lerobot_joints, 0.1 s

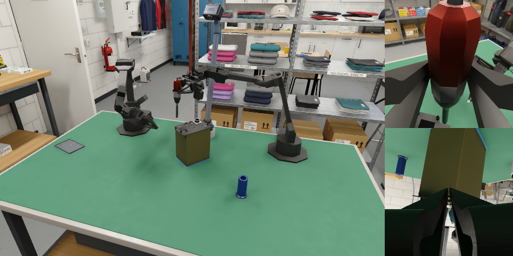R joints 21 -1 120 68 68 55, 325 -184 945, -15 86 -49, -94 -28 -21, 2. L joints 82 20 63 -65 57 -109, 292 -78 1129, 83 -48 -29, -49 -87 2, 33. Camera 1341 318 1507, -85 -26 -45, -29 96 0
{"right_j1.pos": 20.6, "right_j2.pos": -1.3, "right_j3.pos": 120.0, "right_j4.pos": 67.5, "right_j5.pos": 67.8, "right_j6.pos": 54.8, "right_grip.pos": 3, "left_j1.pos": 82.0, "left_j2.pos": 19.7, "left_j3.pos": 63.3, "left_j4.pos": -64.6, "left_j5.pos": 56.6, "left_j6.pos": -109.2, "left_grip.pos": 50}

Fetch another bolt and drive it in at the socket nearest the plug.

{"right_j1.pos": 26.3, "right_j2.pos": -1.4, "right_j3.pos": 120.7, "right_j4.pos": 75.2, "right_j5.pos": 64.0, "right_j6.pos": 59.7, "right_grip.pos": 0, "left_j1.pos": 82.0, "left_j2.pos": 19.7, "left_j3.pos": 63.2, "left_j4.pos": -64.5, "left_j5.pos": 56.7, "left_j6.pos": -109.7, "left_grip.pos": 34}
